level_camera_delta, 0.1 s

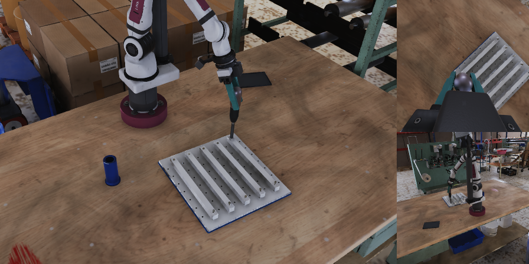R 146 787 1062, 32 94 -11, -32 0 -95, 34. Camera 968, 2 65 76, 100 -3 0

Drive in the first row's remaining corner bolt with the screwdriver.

R500503500500500500466
